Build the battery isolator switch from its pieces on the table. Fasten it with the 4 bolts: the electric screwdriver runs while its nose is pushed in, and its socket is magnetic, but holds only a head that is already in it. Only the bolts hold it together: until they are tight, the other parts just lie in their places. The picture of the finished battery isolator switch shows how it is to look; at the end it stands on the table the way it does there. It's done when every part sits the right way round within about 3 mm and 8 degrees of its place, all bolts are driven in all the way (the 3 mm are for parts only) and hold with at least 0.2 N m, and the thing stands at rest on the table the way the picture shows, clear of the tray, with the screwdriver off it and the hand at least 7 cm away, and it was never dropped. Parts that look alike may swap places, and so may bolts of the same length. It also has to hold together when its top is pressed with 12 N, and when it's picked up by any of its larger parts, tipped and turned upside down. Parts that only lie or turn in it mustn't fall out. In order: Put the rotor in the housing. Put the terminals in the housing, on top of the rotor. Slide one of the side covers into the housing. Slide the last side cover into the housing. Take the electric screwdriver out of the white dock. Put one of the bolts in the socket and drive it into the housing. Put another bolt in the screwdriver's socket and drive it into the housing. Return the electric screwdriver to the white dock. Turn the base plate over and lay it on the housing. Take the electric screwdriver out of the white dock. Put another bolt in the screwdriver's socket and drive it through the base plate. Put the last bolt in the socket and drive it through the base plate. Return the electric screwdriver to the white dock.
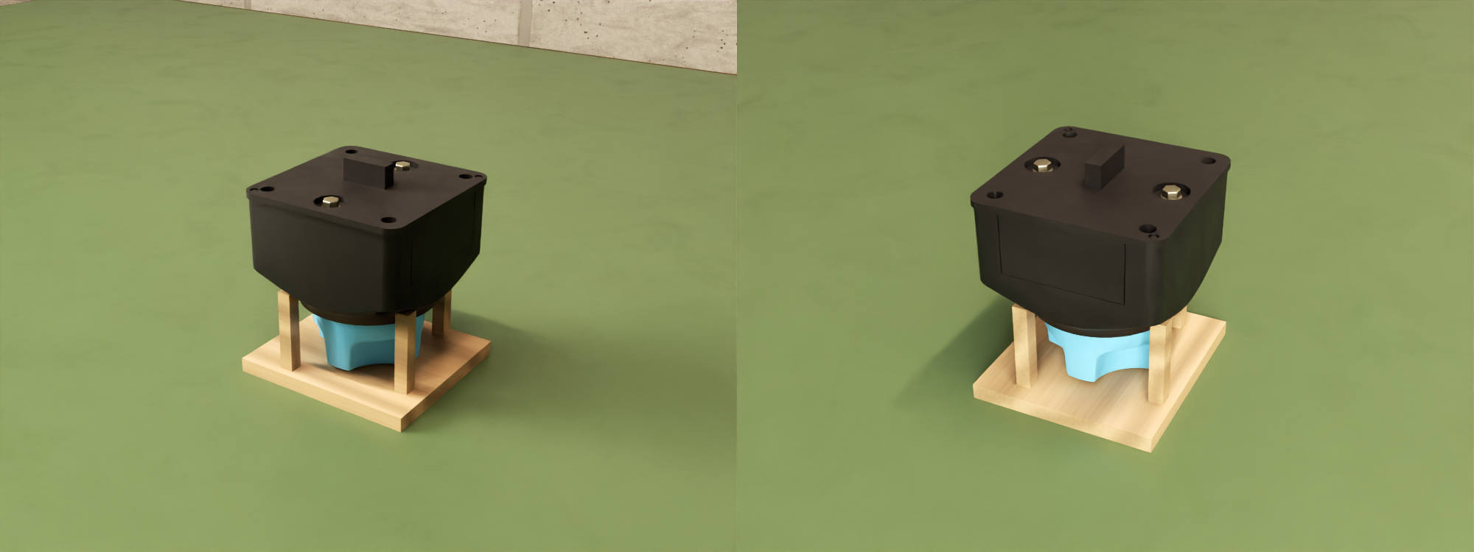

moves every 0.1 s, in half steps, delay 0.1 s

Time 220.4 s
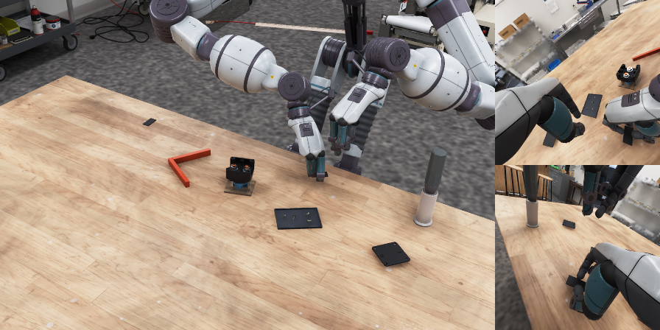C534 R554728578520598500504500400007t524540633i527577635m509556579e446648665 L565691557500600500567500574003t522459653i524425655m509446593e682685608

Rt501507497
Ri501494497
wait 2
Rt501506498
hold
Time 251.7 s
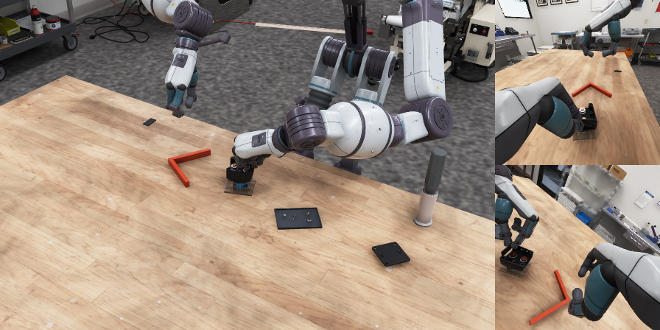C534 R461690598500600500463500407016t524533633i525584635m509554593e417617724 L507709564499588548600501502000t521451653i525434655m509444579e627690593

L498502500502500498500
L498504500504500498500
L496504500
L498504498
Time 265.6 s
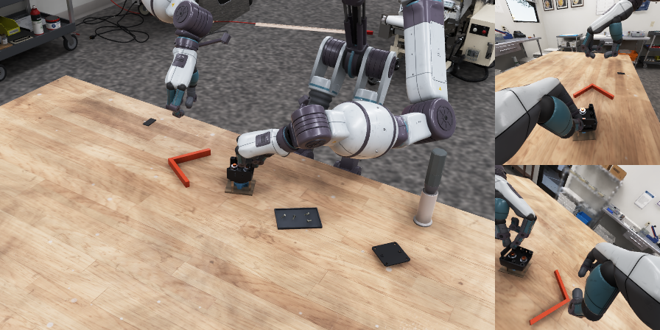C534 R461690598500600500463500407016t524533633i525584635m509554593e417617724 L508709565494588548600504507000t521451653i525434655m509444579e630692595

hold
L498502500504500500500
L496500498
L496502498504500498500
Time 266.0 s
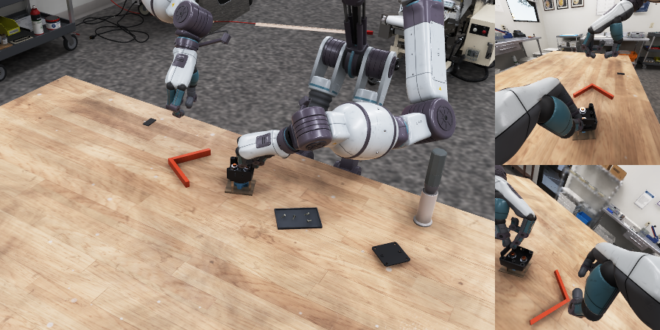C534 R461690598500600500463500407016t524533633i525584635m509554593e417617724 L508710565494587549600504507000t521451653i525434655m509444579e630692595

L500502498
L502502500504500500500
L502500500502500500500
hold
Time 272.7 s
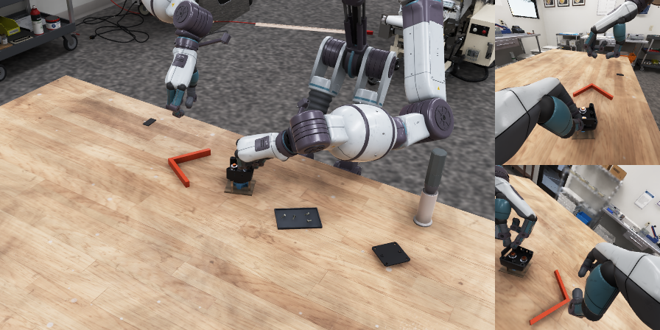C534 R461690598500600500463500407016t524533633i525584635m509554593e417617724 L508710564495585552600501507000t521451653i525434655m509444579e628692594

L500502500
L498502500
L500502500
L502502500
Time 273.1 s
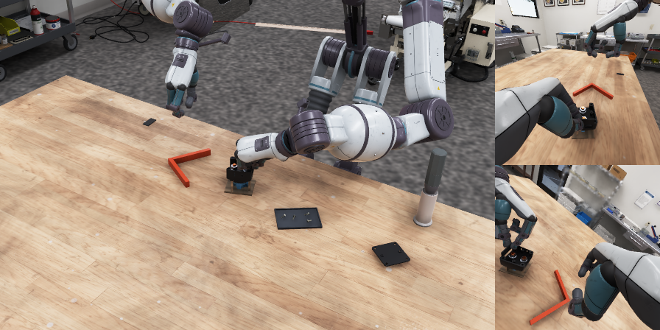C534 R461690598500600500463500407016t524533633i525584635m509554593e417617724 L508710564496585552600501507000t521451653i525434655m509444579e628692594

L502502500
L500502500
L500504500
L500506500
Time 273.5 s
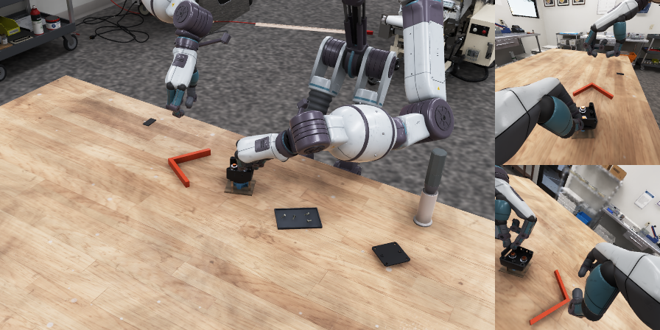C534 R461690598500600500463500407016t524533633i525584635m509554593e417617724 L508711564496585552600501507000t521451653i525434655m509444579e628692594

hold
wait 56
Lt503489496i502511496
Lt501496499i501504499
Lt500501500i500499500
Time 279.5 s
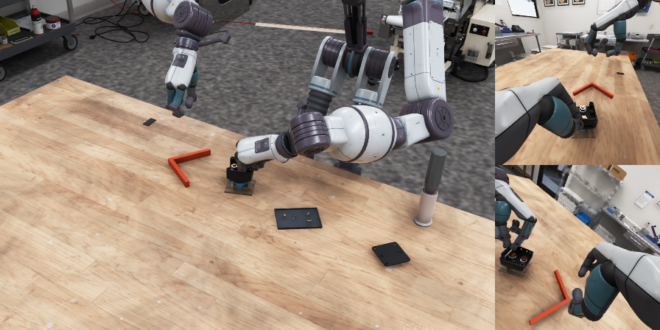C534 R461690598500600500463500407016t524533633i525584635m509554593e417617724 L508711564496585552600501507000t521451653i525434655m509444579e628692595

hold
Lt500501500
Li500499500
Lt500503500i499497500
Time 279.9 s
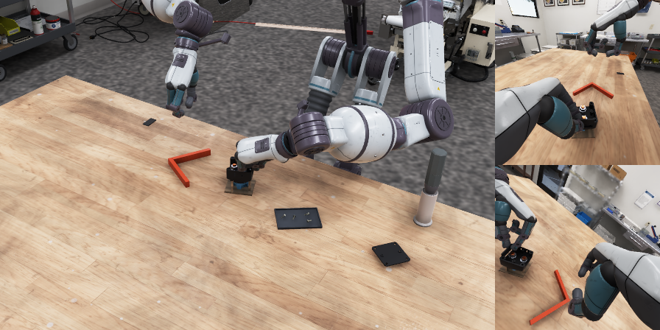C534 R461690598500600500463500407016t524533633i525584635m509554593e417617724 L508711564496585552600501507000t521452653i525432655m509444579e628692595

Lt500504500i499496500
hold
Lm500502504
Li500498500m500501505
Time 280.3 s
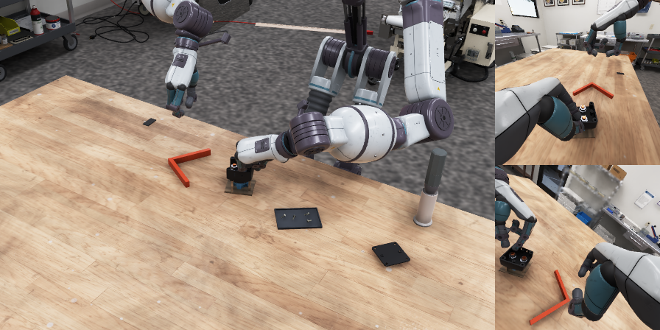C534 R461690598500600500463500407016t524533633i525584635m509554593e417617724 L508711564496585552600501507000t521455653i524429655m509444579e628692594

Lm500501510
Lm500499506
Lm500500504
Lm500500503
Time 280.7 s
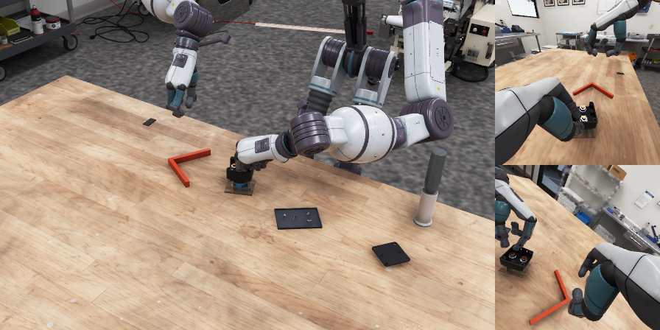C534 R461690598500600500463500407016t524533633i525584635m509554593e417617724 L508711564496585552600501507000t521456653i524427655m509446586e628692594

Lm500500503
hold
Lt500502500i499499500m500500503
L500494500t500503500i499498500
L498486502i500498500
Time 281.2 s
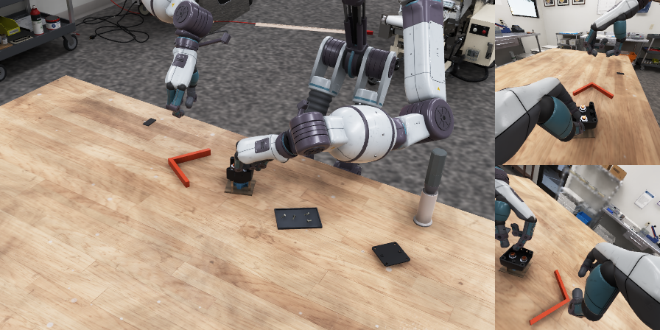C534 R461690598500600500463500407016t524533633i525584635m509554593e417617724 L508711564496585552600501507000t521457653i524427655m509445591e628692594

L498472502i500499500
L500462502
L502464500
L502474500
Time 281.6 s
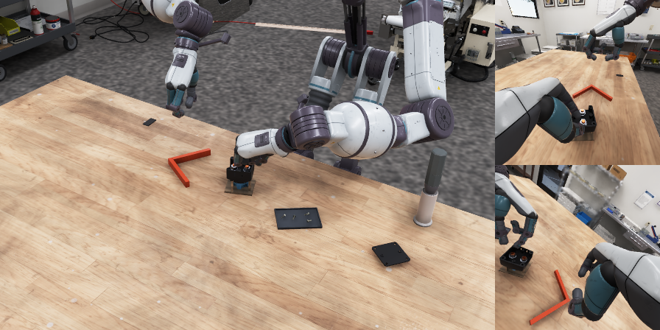C534 R461690598500600500463500407016t524533633i525584635m509554593e417617724 L508706565496585552600501507004t521459653i524425655m509446593e628691593

L500486500
hold
hold
hold
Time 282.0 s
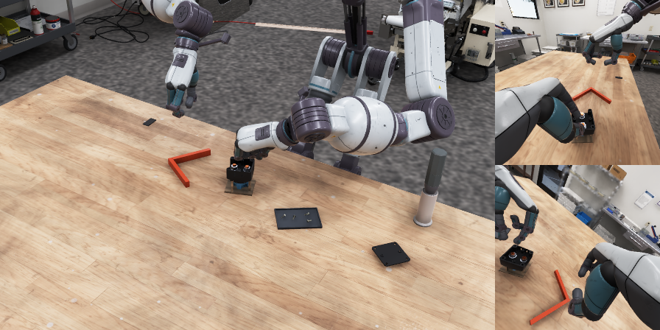C534 R461690598500600500463500407016t524533633i525584635m509554593e417617724 L508703565496585552600501507004t521459653i524425655m509446593e628690592

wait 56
R496502500500498500500
R486506500500492498500t500502499i500497499m500500499
R466514503502480496500t501504499i501495499m500499496
R442522507502468496500t501505499i501495499
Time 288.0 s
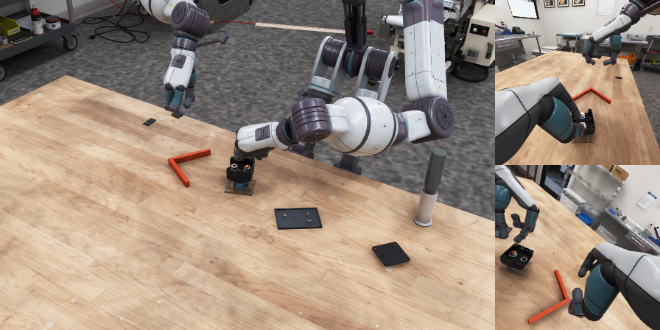C534 R460691598501600500466500406016t524533633i526583635m509554592e417617725 L508703565496585552600501507004t521459653i524425655m509446593e628690592

R428526508502460494500t500499501i500501501m500500502e497478536
R422526508502456494500
R424524504502456492500
R426524506502458492500e500492506
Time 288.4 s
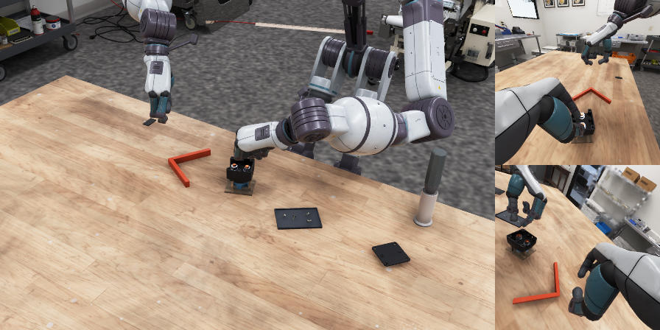C534 R445696600504600503496503400014t524534633i526582635m509554593e416614731 L508703565496585552600501507004t521459653i524425655m509446593e628690592

R430524507500458494500
R432524513500458494500
R439528531502454494500
R445528551504452492500
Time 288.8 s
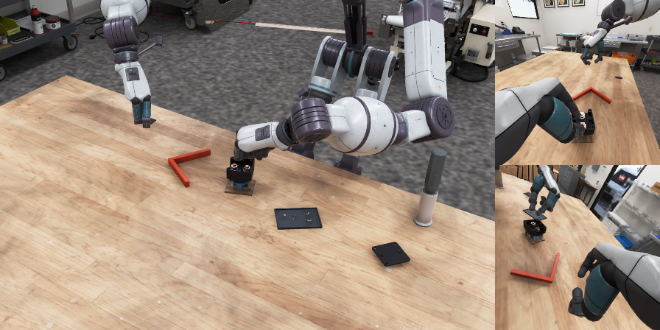C534 R431702602507600506526504403015t524534633i526582635m509554593e416614732 L508703565496585552600501507004t521459653i524425655m509446593e628690592

R460526571502454492500
R476524583502456494500e503512530
R486524594504456494500
R488524600504456494500
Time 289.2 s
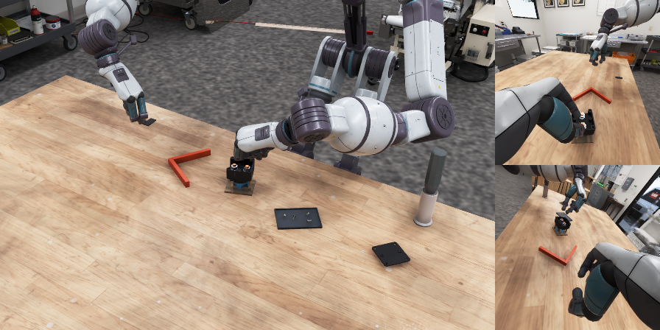C534 R424707617509599509556503417015t524534633i526582635m509554593e417619736 L508703565496585552600501507004t521459653i524425655m509446593e628690592

R488528604504456494500
R486528604504456494500e503502532
R486534596506458494500
R488536584506464496500
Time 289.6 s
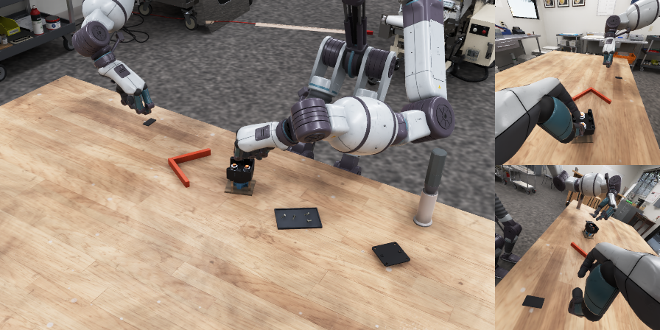C534 R421712638509599513578501438015t524534633i526582635m509554593e418620744 L508703565496585552600501507004t521459653i524425655m509446593e628690592

R493538562504474496500
R495536544504482498500
R499528524504490500500
R500520508
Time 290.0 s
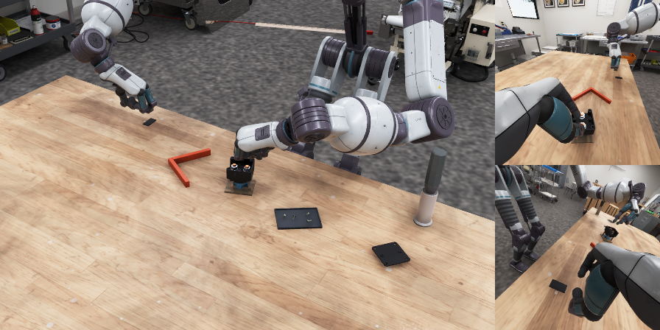C534 R419719649509598515587499451015t524534633i526582635m509554593e418622747 L508703565496585552600501507004t521459653i524425655m509446593e628690592

R502512500
hold
R500500500
hold
hold
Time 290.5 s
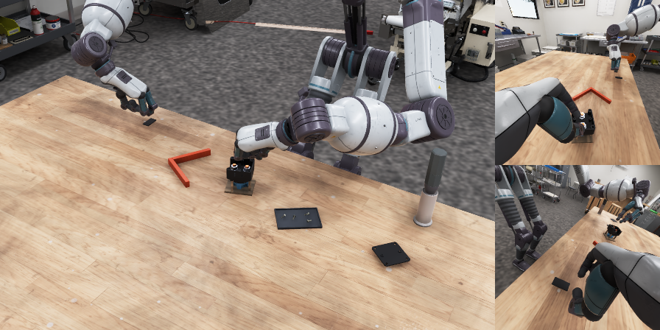C534 R419722651509598517588500453015t524534633i526582635m509554593e418623746 L508703565496585552600501507004t521459653i524425655m509446593e628690592

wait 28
R502504502
R506512508
R512522516
R518530522
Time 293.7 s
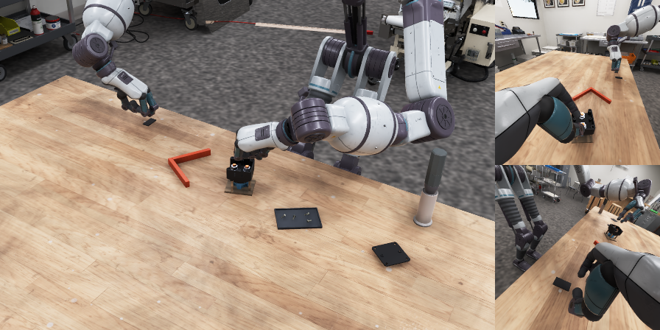C534 R420723651509598517588500453015t524534633i526582635m509554593e418623747 L508703565496585552600501507004t521459653i524425655m509446593e628690592

R523536524e502502512
R520534522
R514528516
R506524510
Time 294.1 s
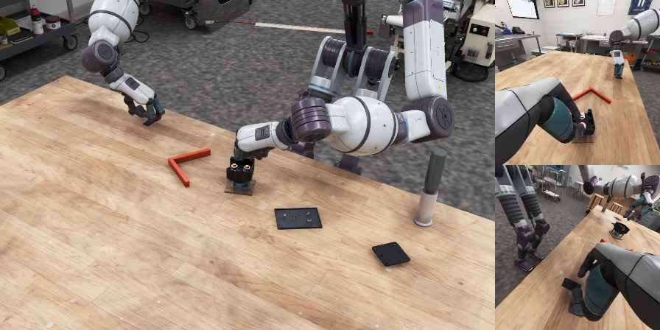C534 R424730656509598517588500453015t524534633i526582635m509554593e419624749 L508703565496585552600501507004t521459653i524425655m509446593e628690592

R502518504
R500514502
R500512500
R500510500
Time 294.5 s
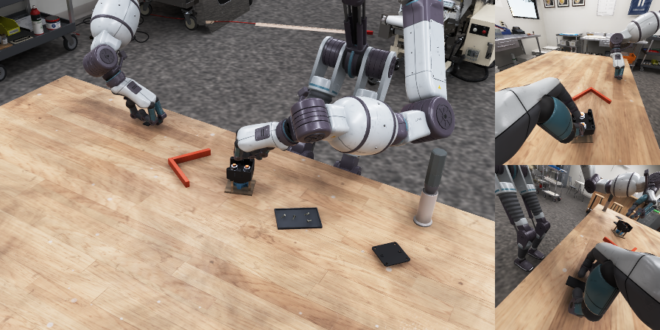C534 R425734657509598517588500453015t524534633i526582635m509554593e419626749 L508703565496585552600501507004t521459653i524425655m509446593e628690592

R502506500
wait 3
Ri499501500
hold
R500504500t500502500i500499500
R500506500m500500499
R500508500t501505499i501495499m500500497
Rt501508497i502492497m500499496
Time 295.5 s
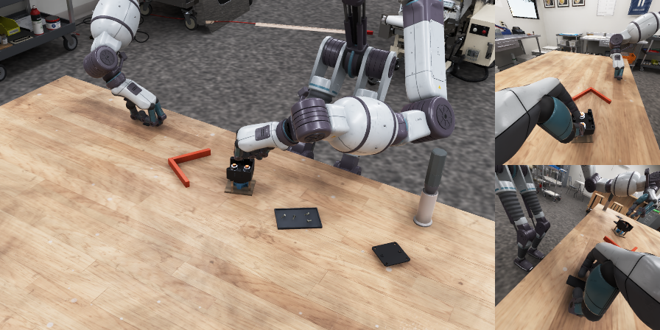C534 R425734657509598517588500453014t524534633i526582635m509554593e419626749 L508703565496585552600501507004t521459653i524425655m509446593e628690592

R500508500t500509497i501492497m500500496
R502506500t500507498i501494498m500500496
Rm500500496
Ri501494498m500500496
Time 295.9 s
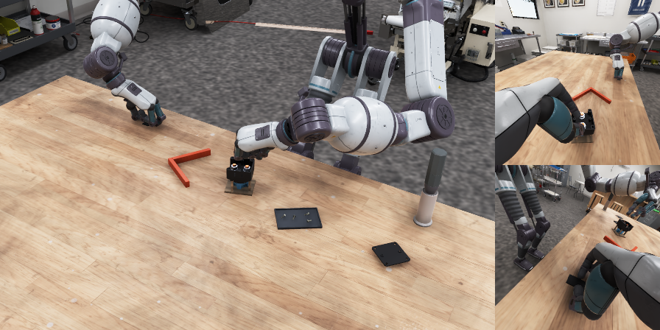C534 R425735657509598517588500452007t525539631i527577633m509554589e419626749 L508703565496585552600501507004t521459653i524425655m509446593e628690592

R502506500500498498500t500507498i501493498m500500496
Rt500508498m500500496
Ri501492498m500500496
R502506500500500500500m500500496
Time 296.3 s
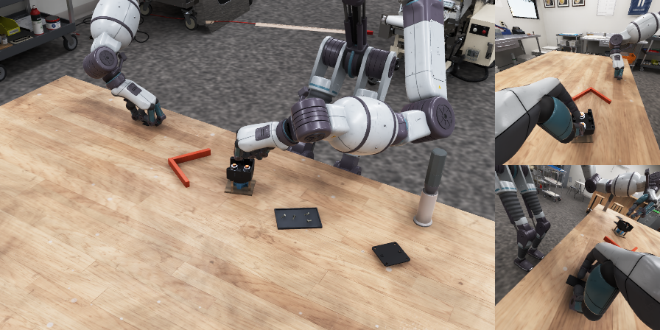C534 R425735657509598517588500453007t525539631i527577634m509554584e419627749 L508703565496585552600501507004t521459653i524425655m509446593e628690592

Ri501492497m500501497
hold
Rm500501499
R502506500
R500502500
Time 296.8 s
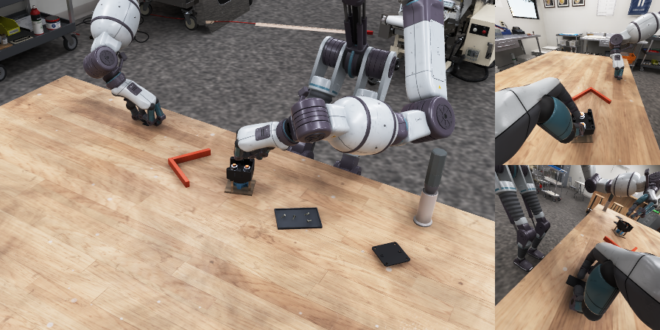C534 R425735657509598516588500453007t525539632i526577634m509555579e419626749 L508703565496585552600501507004t521459653i524425655m509446593e628690592

R500494500
R502484500
R502474500t501510497i502491497
R500470502
R498474502
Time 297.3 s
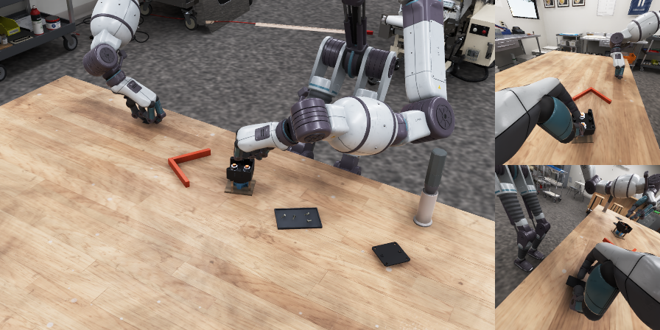C534 R425732657509598517588500453007t524539633i527576635m509555579e419625750 L508703565496585552600501507004t521459653i524425655m509446593e628690592

R498482500t501509496i501492496
R500490500t501507497i500493497
Rt501506497i500494497
Ri501495497
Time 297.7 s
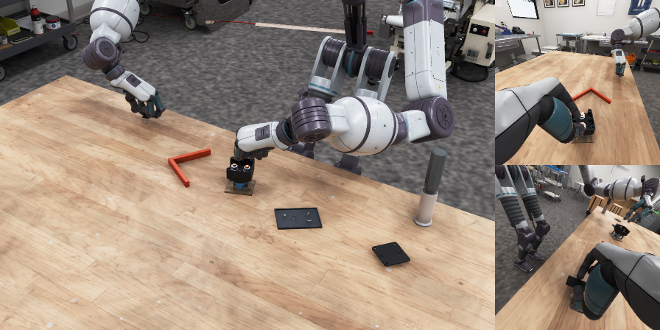C534 R425728657509598516588500453006t524540633i527576635m509555579e419624752 L508703565496585552600501507004t521459653i524425655m509446593e628690592

Rt501505498
hold
hold
Rt501506498
